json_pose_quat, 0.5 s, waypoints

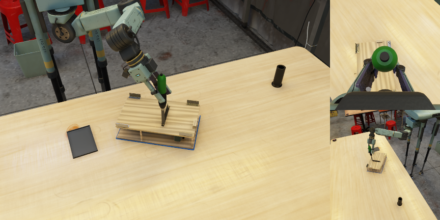R 846 252 984, 33 43 -84, 79 -61 0, 30. Base. Camera 1669 -11 1713, -69 23 -68, 34 94 -3
{"arm": {"position": [0.846, 0.252, 0.984], "rotation": [0.126, -0.860, -0.424, -0.255], "gripper": 0.030}, "base": [0.000, 0.000, 0.000]}

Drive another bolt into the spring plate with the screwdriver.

{"arm": {"position": [0.845, 0.254, 0.979], "gripper": 0.001}}
